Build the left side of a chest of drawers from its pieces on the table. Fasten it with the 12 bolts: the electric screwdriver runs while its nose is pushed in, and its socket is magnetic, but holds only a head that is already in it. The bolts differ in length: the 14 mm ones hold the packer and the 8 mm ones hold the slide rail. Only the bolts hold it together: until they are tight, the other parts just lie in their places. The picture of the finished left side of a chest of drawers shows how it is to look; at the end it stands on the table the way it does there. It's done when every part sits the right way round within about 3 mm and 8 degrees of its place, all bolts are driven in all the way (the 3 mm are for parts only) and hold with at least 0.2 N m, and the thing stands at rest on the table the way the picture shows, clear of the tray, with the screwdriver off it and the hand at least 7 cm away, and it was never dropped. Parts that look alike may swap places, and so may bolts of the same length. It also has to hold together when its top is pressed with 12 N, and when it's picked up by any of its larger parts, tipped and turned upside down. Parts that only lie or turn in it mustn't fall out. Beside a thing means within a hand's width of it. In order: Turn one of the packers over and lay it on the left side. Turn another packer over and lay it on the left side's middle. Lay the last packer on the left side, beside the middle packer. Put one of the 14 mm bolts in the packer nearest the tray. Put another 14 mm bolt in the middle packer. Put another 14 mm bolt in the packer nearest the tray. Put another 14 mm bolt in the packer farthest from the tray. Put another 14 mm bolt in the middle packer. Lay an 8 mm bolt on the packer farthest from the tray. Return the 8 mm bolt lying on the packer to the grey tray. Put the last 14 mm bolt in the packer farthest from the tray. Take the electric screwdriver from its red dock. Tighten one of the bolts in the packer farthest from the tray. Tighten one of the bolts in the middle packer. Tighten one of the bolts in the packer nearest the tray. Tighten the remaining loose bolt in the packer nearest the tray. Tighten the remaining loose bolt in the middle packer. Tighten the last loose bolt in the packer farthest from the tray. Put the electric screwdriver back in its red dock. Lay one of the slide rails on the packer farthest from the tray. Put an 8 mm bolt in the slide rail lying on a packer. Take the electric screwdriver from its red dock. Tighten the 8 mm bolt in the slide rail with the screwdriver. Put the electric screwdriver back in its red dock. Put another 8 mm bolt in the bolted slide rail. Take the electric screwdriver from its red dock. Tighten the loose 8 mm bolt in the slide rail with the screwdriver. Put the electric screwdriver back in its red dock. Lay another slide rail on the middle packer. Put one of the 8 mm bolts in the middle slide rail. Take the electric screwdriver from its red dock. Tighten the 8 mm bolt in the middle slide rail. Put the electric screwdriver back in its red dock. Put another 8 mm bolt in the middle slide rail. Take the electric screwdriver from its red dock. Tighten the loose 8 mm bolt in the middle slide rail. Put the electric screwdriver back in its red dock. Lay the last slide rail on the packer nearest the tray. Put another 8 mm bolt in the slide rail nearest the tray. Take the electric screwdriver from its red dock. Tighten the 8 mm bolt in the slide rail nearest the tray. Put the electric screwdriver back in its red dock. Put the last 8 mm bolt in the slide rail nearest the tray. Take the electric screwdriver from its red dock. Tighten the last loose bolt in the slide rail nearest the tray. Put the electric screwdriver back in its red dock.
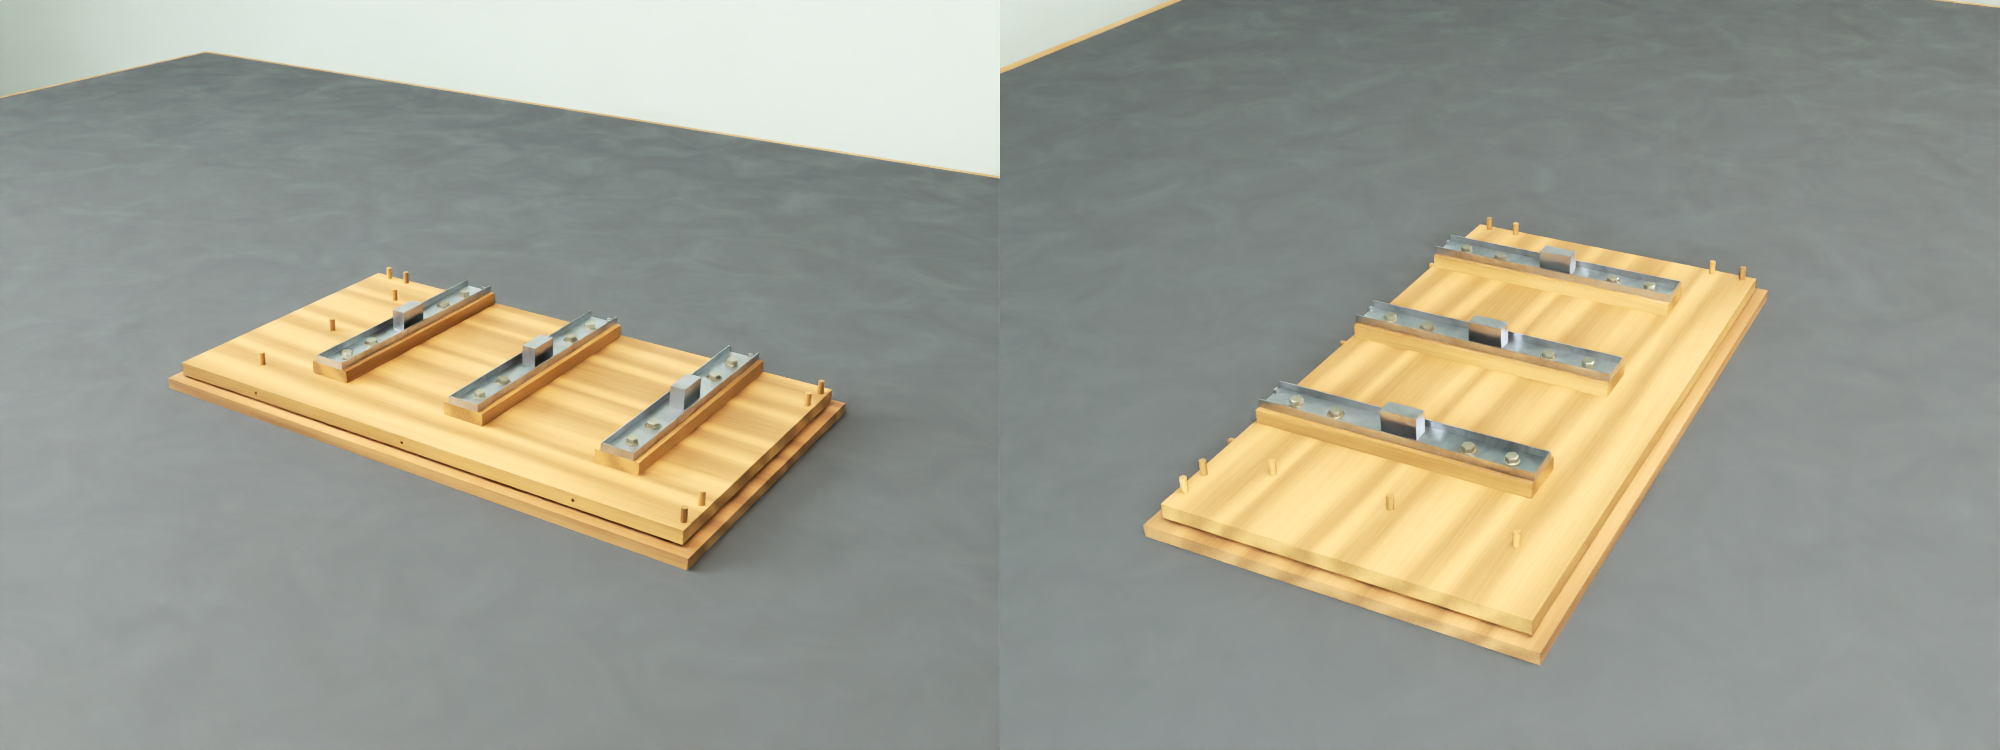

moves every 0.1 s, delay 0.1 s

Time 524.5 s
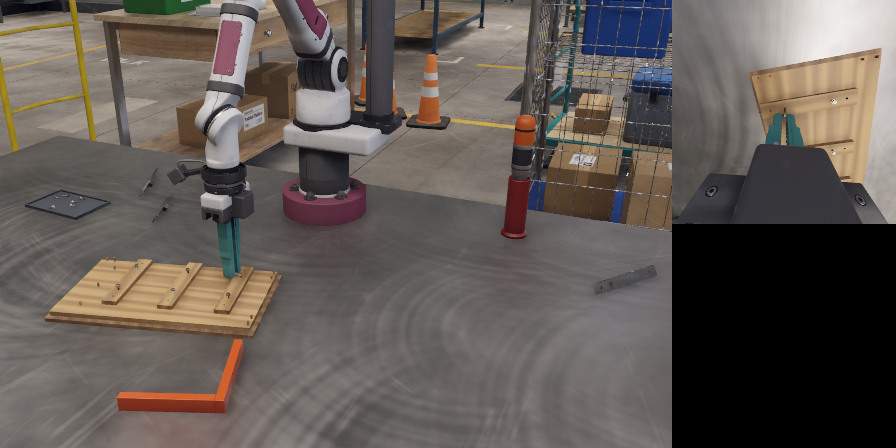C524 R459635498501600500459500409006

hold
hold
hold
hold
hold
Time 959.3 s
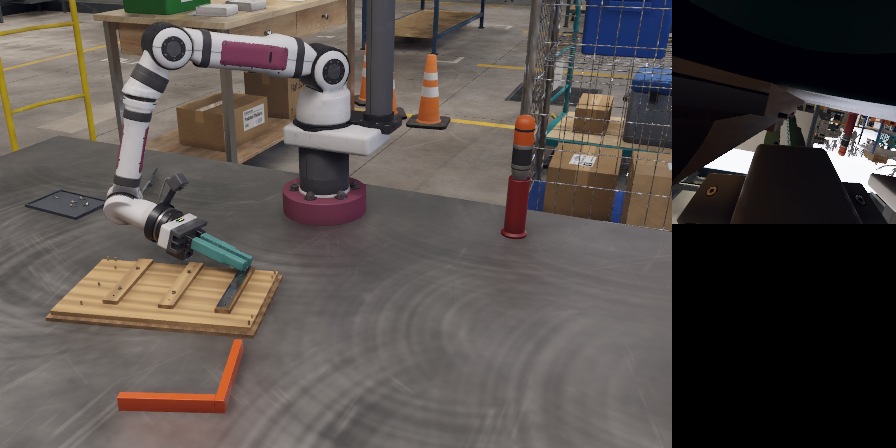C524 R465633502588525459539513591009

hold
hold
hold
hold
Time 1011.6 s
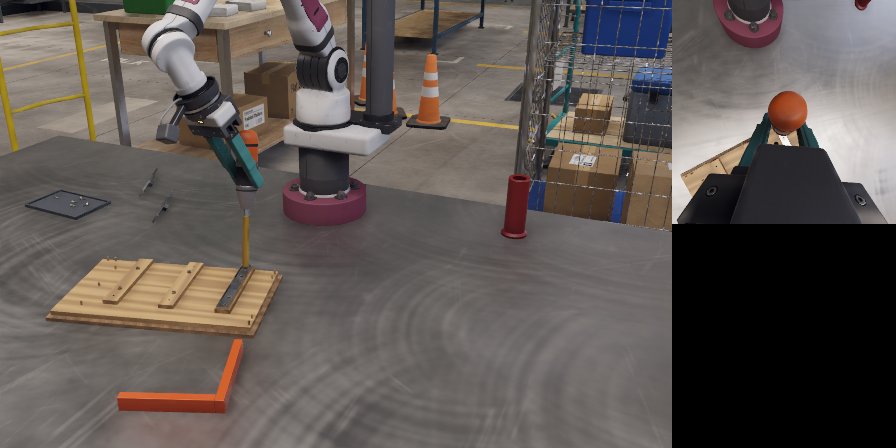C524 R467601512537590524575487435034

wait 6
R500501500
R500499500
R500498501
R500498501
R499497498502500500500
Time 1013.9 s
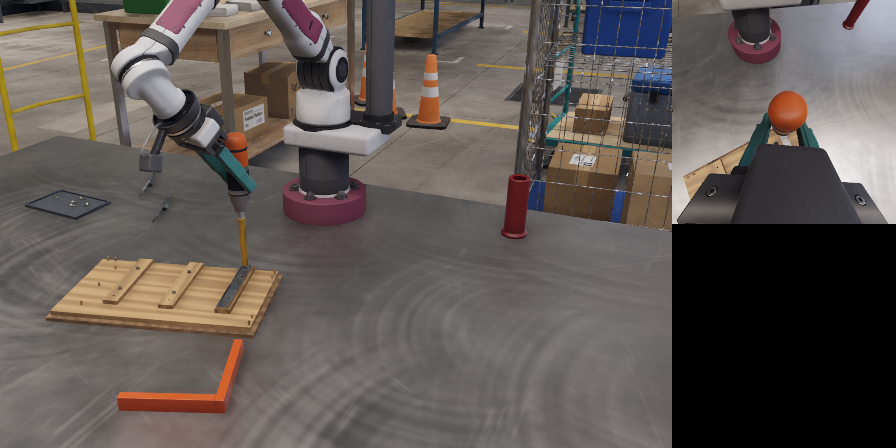C524 R465598504541579545575499434034

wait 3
R500498500
R501497500
R502497501
R503498502
R502498502
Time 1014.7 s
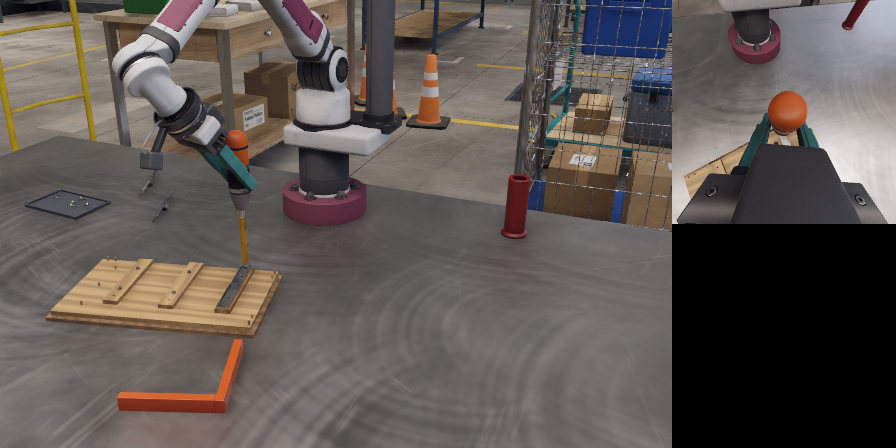C524 R465598505541579545575499434034

R502499501
hold
hold
hold
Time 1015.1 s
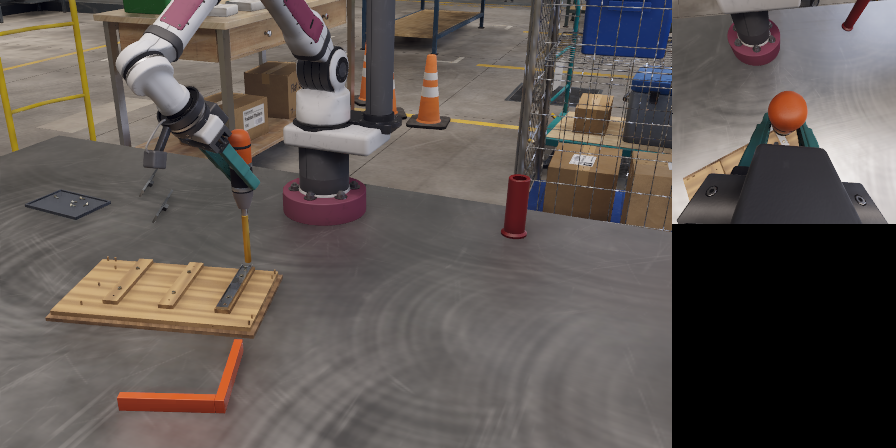C524 R466598505541579545575499434034

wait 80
R499499502499501500500
R498501507494502500500
R498502511489502501500
R498502513488502501500
R499502512489502501500
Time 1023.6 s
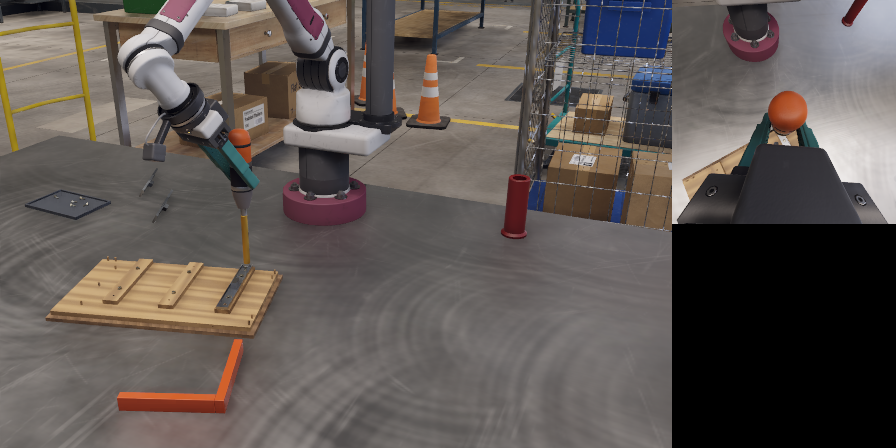C524 R465599509541584535573492432034

R499502509491501500500
R499501507493501500500
R499500505496501500500
R500499503497500500500
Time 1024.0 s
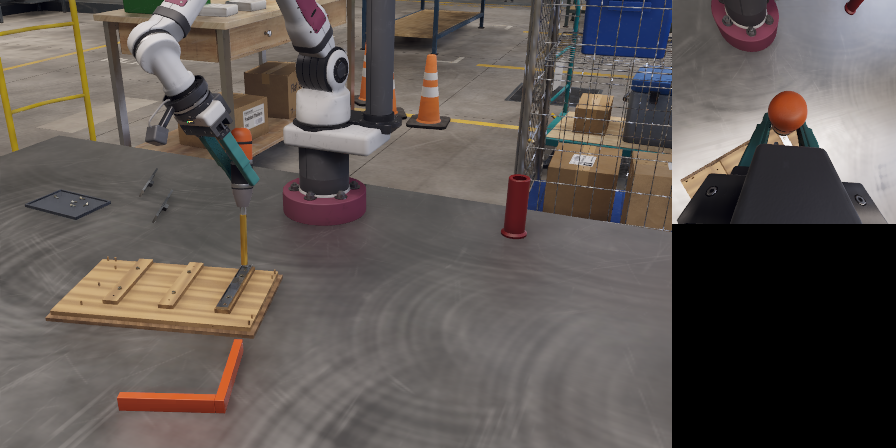C524 R465600513542588522571483432034

hold
R500499501500500500500
hold
hold
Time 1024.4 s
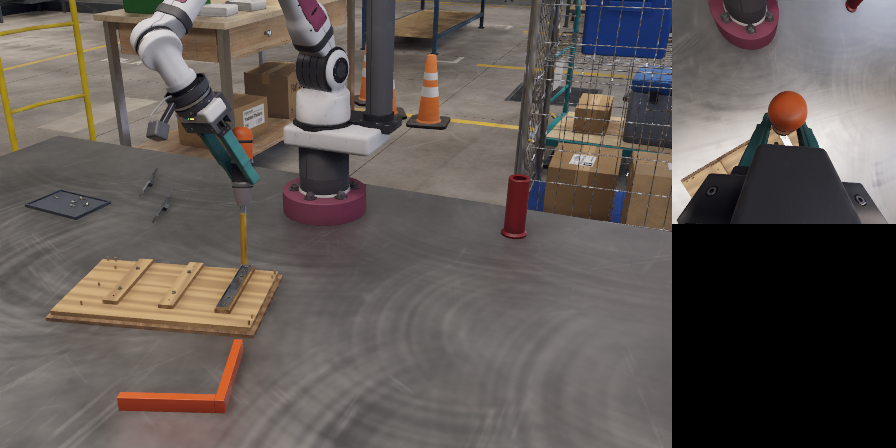C524 R465600513542588521571483432034

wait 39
R500500500
hold
R500500500
R500500500
R500501500
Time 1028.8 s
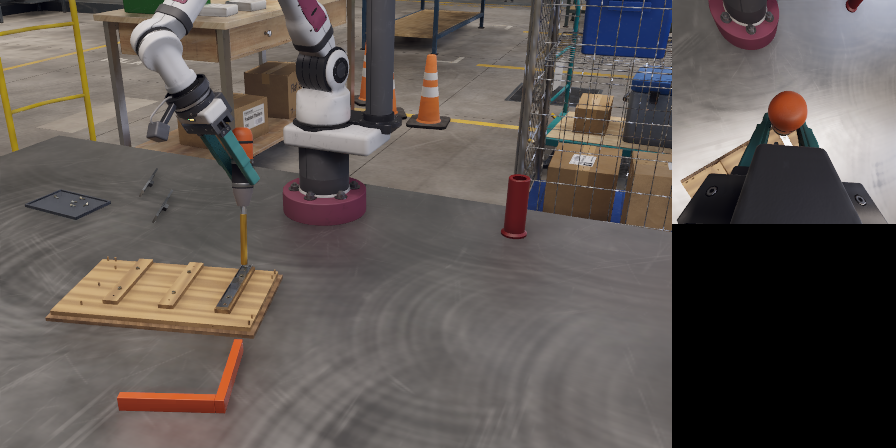C524 R465600513542588521571483432034

hold
hold
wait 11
R499499501499500499500
R498499501499500497500
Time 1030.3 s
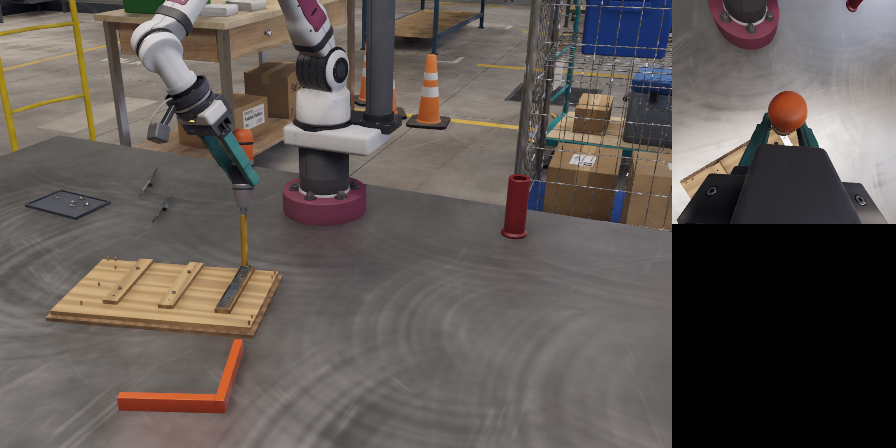C524 R465601513542588521571482432034

hold
R499500500
hold
R500499500
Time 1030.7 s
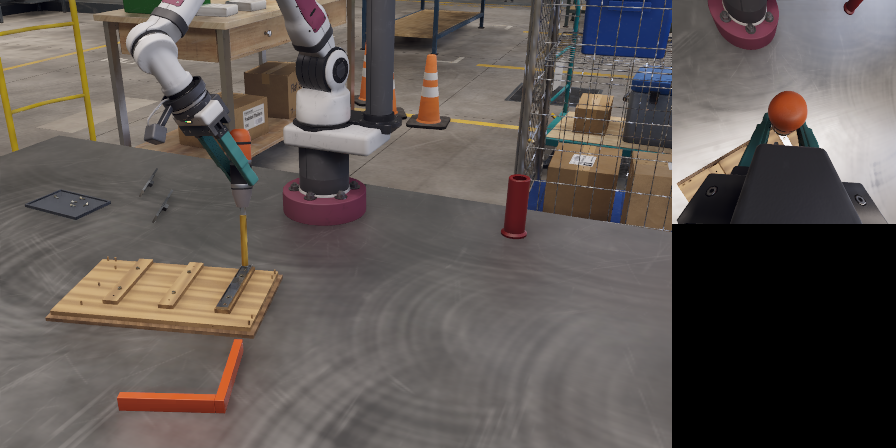C524 R464601513544588520571480432034

hold
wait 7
R501499500500500501500
R502499500500500502500
R502500501500500502500
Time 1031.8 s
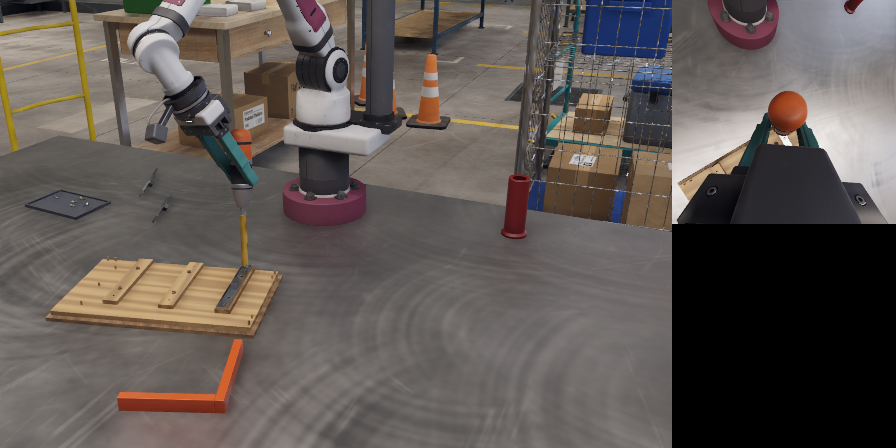C524 R465601513542588520571481432034

hold
R501499500
hold
hold
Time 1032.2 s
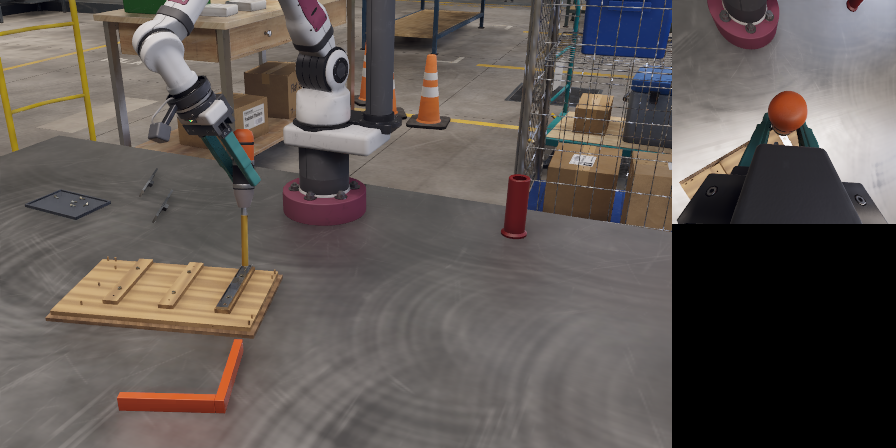C524 R465601514542589520571482432034

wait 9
R499500500
hold
hold
R500500499
R501501499
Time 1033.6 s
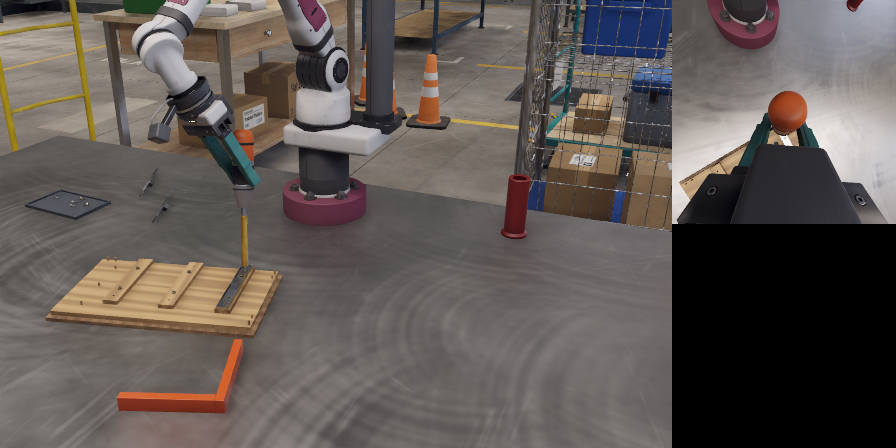C524 R465601514542589520571482432034

hold
R500502500
hold
hold
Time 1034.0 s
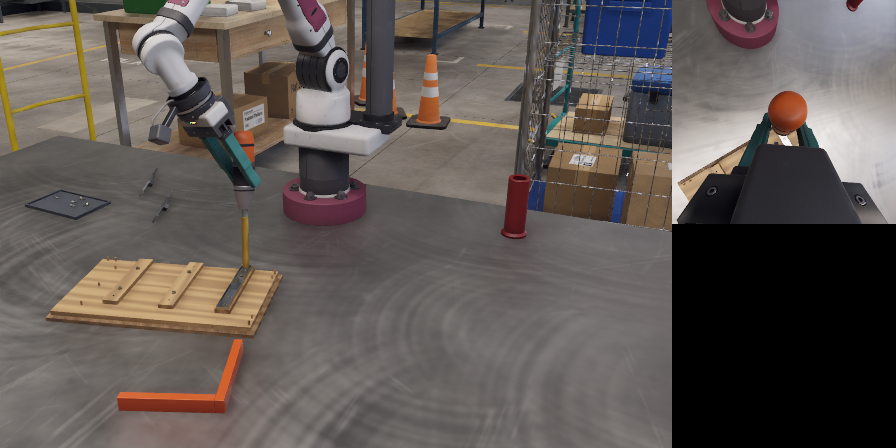C524 R465602513542589520571482432034

hold
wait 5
R500500498
R500499497502500500500
R500499495503500500500
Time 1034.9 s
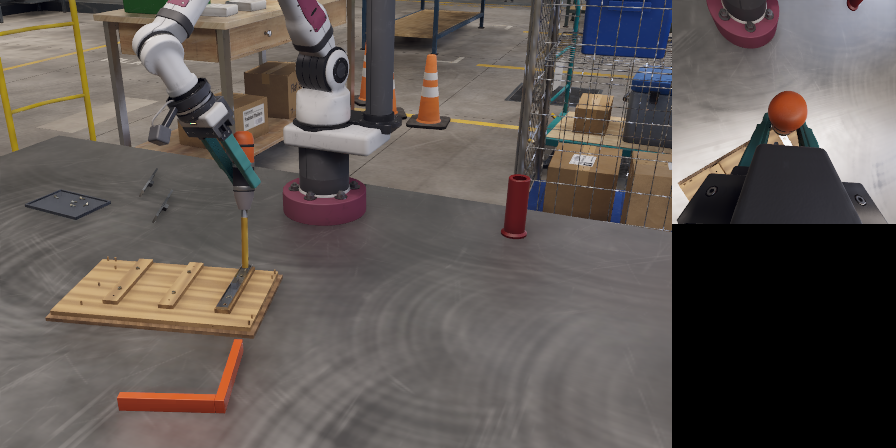C524 R465601513542588522572483432034

R500499495504500500500
R499499495504500500500
R499499495503500500500
R499499495503500500500
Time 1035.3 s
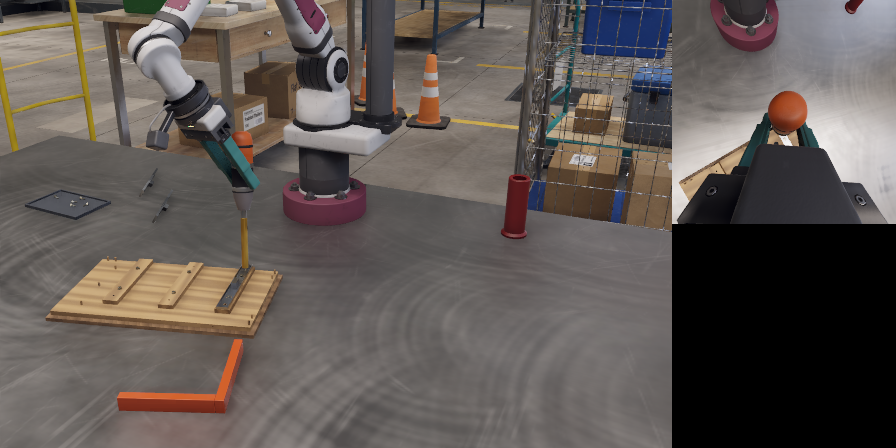C524 R465601511542587527572486432034

R500499495504501500500
R500500495503501500500
R499500495503500500500
R499500495504500500500
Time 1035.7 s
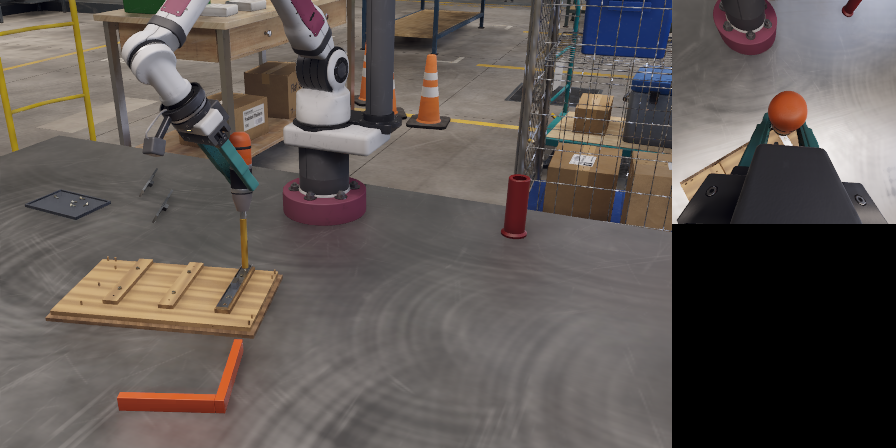C524 R465600509543584532571490431034

R499500495503500500500
R499500495503500500500
R500500495503500501500
R500500495503500501500
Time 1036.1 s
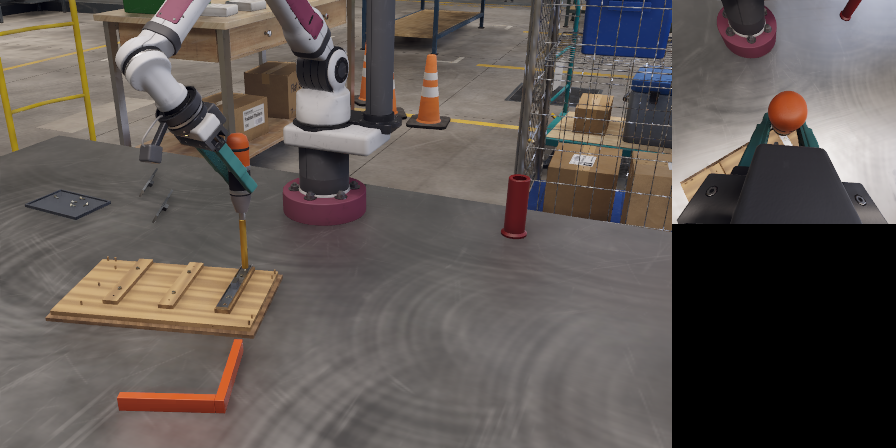C524 R465600507543582537571494430034

R499500495504500500500
R499500495504500500500
R500500495503500500500
R501501496502500501500
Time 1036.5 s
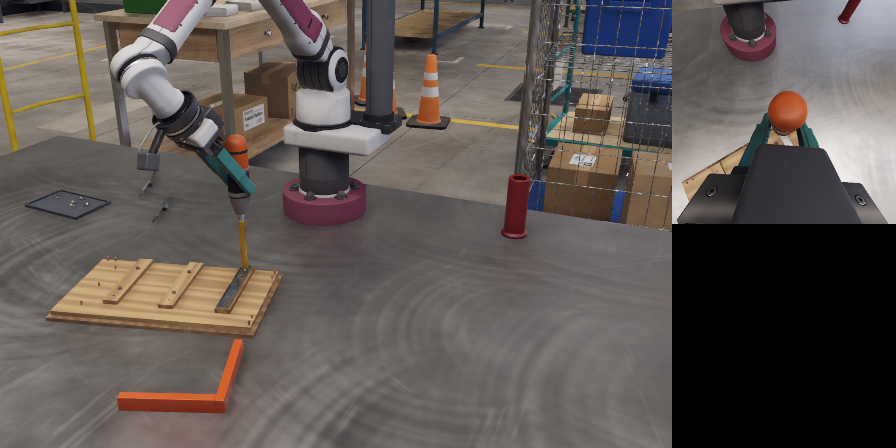C524 R465600505543580542571498430034

hold
R500501500500500500500
R499502500
R500503500
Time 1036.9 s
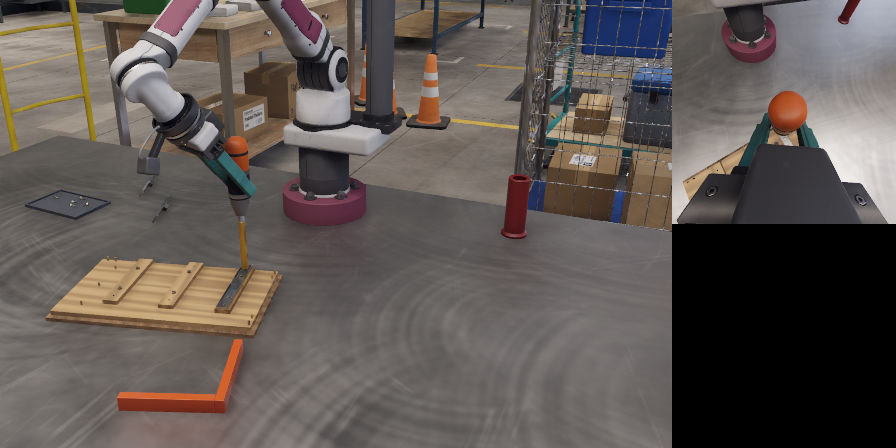C524 R465600504543579543571499430034

R500503500
R500503500
R500504500
R500504500
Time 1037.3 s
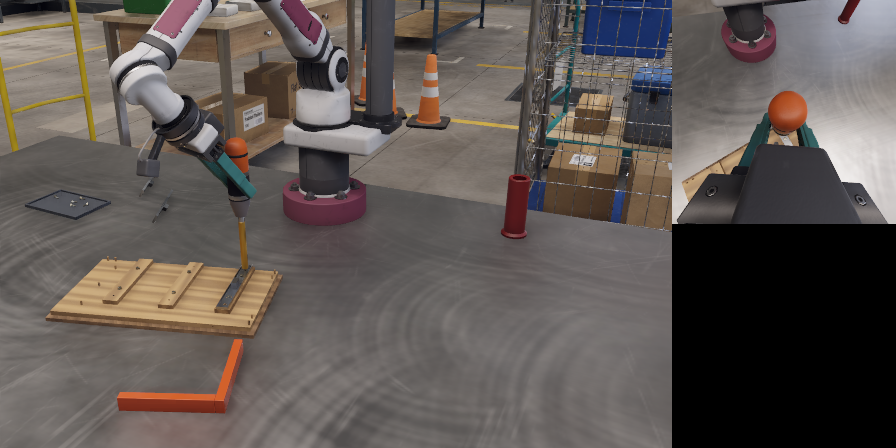C524 R465601504543579543571499430034

hold
hold
R500503500
hold
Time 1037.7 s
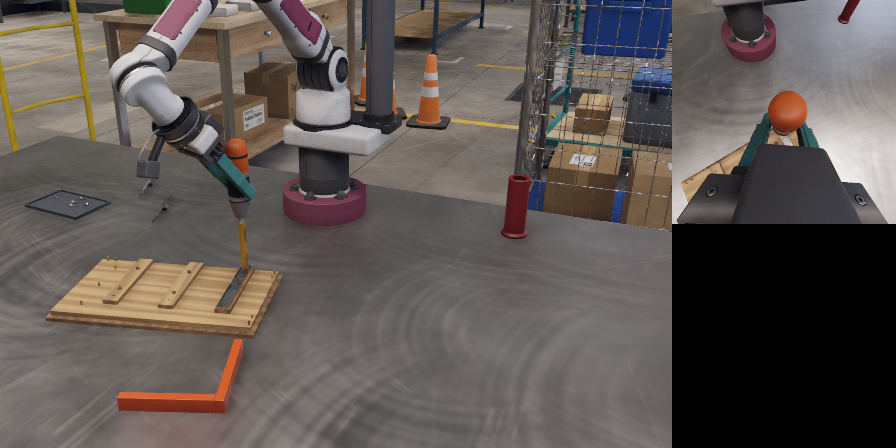C524 R465601504543579543571499430034

hold
hold
R499503500
hold
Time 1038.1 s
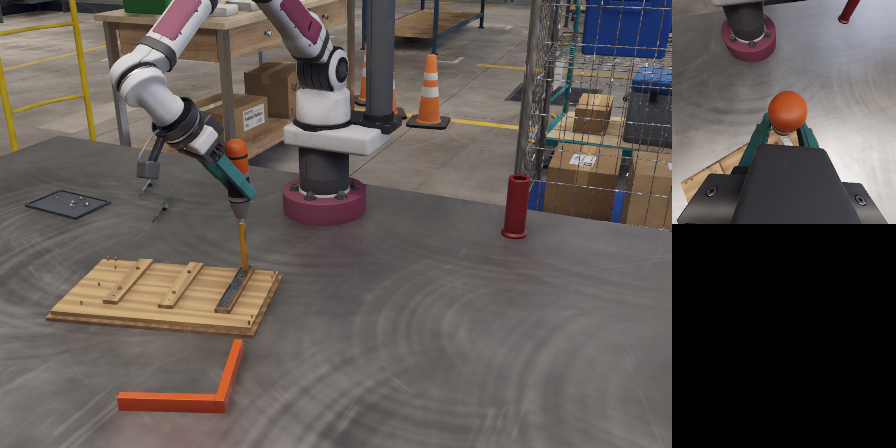C524 R465601504543579543571499430034

R500503500
hold
R500504501
hold
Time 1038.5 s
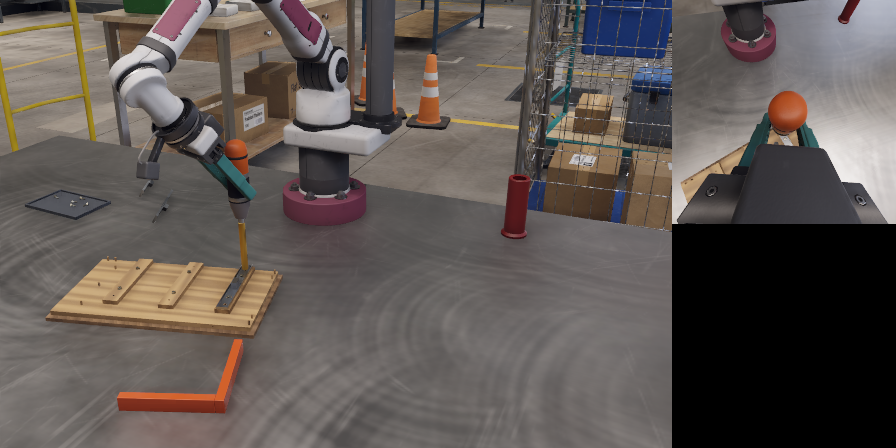C524 R465601504543579543571499430034

hold
hold
hold
hold
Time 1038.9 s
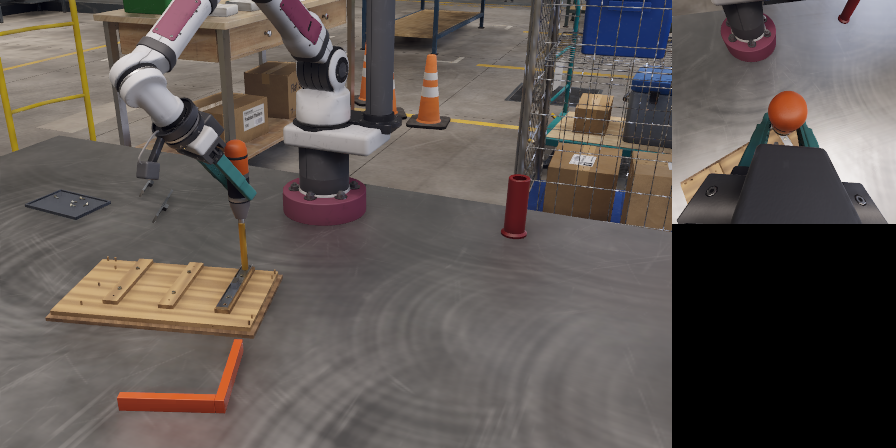C524 R465601504543579543571499430034

hold
hold
hold
hold
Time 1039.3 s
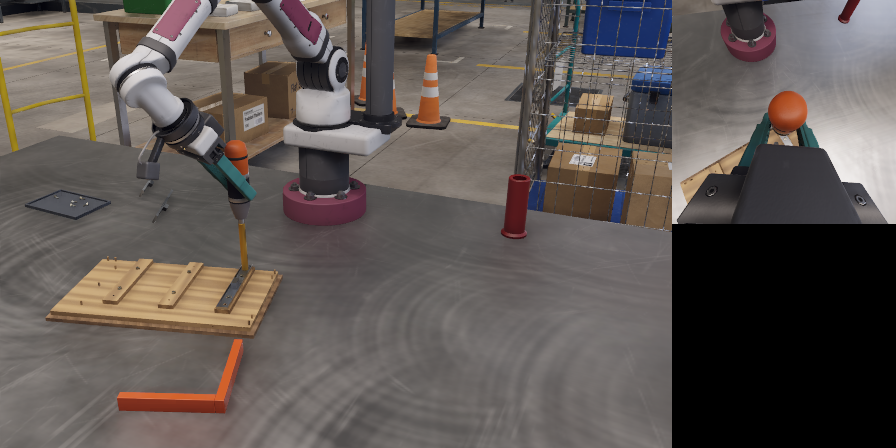C524 R465602504543579543571499430034

hold
hold
R500503501
R500503500
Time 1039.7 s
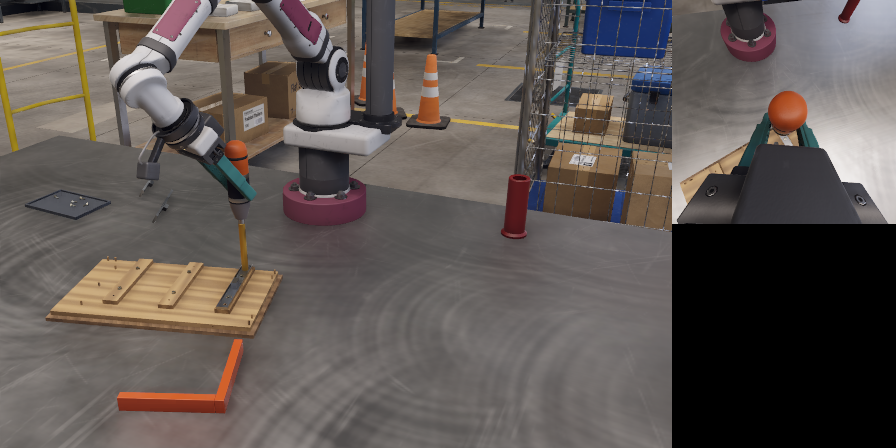C524 R465602504543579543571499430034

hold
R500503500
R500503500
hold
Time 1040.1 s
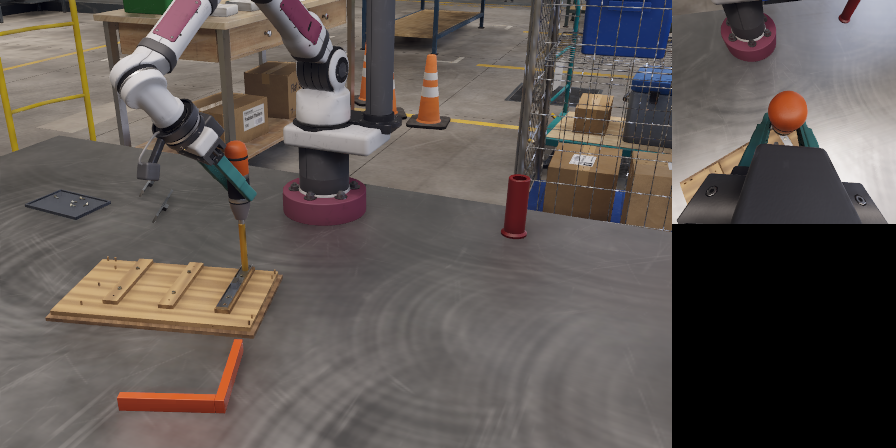C524 R465602504543579544572499430034

R500503500
hold
hold
hold
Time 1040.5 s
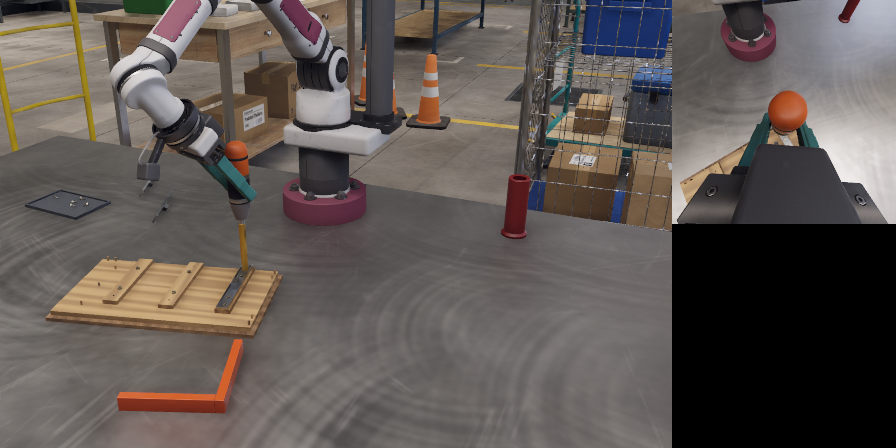C524 R465602504543579543571499430034

hold
hold
hold
hold
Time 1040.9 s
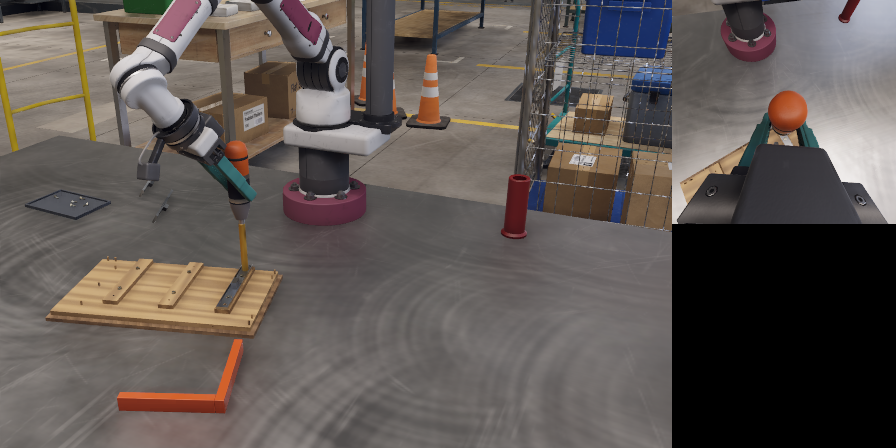C524 R465602504543579543571499430034

hold
hold
hold
hold
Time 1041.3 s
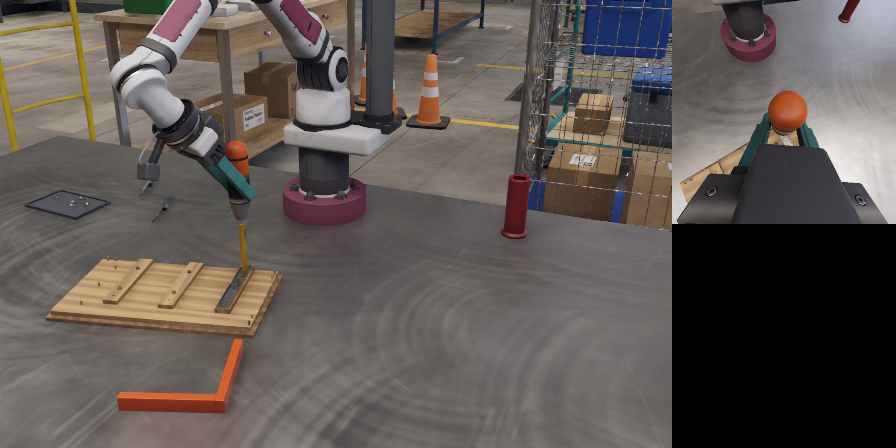C524 R465602504543579543571499430034

hold
hold
hold
hold
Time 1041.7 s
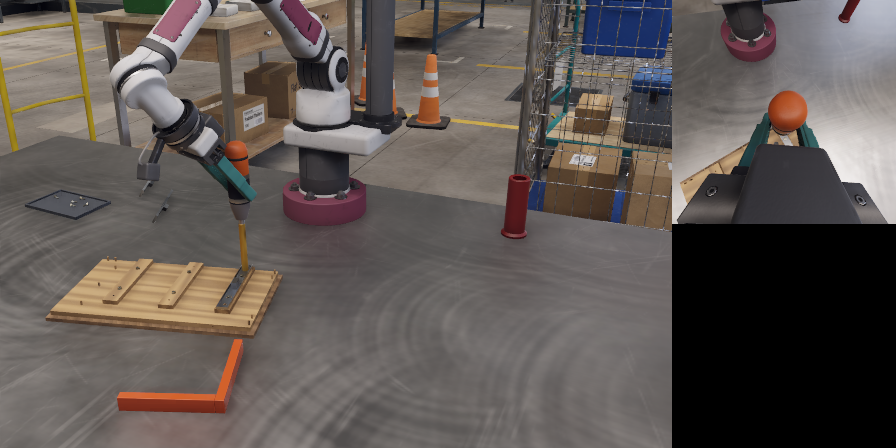C524 R465602504543579543571499430034

hold
hold
hold
hold
